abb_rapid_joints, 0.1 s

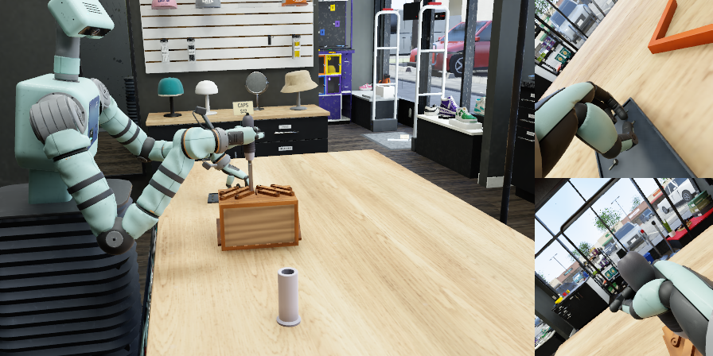R joints 25 12 3 127 42 -62 100, 551 -149 296, 53 85 -4, 85 -53 1, 0, tips 11 46 98, 17 26 97, 5 35 64. L joints 34 38 -32 104 49 -81 60, 531 169 12, 1 -5 -100, -98 18 -2, 0, tips 15 -30 91, 15 -49 92, 5 -37 62. Torso joints 210. Base. Camera 354 -1507 543, 16 95 -27, 99 -17 -3
T_ROB_R: MoveAbsJ [25.3,11.7,3.3,127.1,42.1,-62.2,100.0], vmax, fine, tool0;
T_ROB_R: g_MoveTo 0.0;
T_ROB_R: Set_thumb [10.9,45.8,97.7];
T_ROB_R: Set_index [17.3,26.3,96.7];
T_ROB_R: Set_middle [5.0,34.9,64.2];
T_ROB_L: MoveAbsJ [34.3,38.0,-32.0,104.4,49.5,-81.4,60.5], vmax, fine, tool0;
T_ROB_L: g_MoveTo 0.0;
T_ROB_L: Set_thumb [14.6,-30.1,90.7];
T_ROB_L: Set_index [15.4,-48.9,91.8];
T_ROB_L: Set_middle [5.5,-36.6,62.1];
Set_torso [209.6];
Set_base [0.0,0.0,0.0];

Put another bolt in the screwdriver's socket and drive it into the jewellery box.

T_ROB_R: MoveAbsJ [24.8,11.6,3.3,126.7,42.1,-60.8,99.3], vmax, fine, tool0;
T_ROB_R: Set_thumb [20.0,58.7,90.9];
T_ROB_R: Set_index [19.3,17.2,89.7];
T_ROB_R: Set_middle [5.1,35.2,60.7];
T_ROB_L: MoveAbsJ [34.8,38.1,-32.5,103.2,50.6,-80.4,58.4], vmax, fine, tool0;
T_ROB_L: Set_thumb [14.1,-30.6,90.5];
T_ROB_L: Set_index [15.6,-49.2,91.5];
T_ROB_L: Set_middle [5.4,-36.7,62.1];
Set_base [0.0,-0.1,0.0];
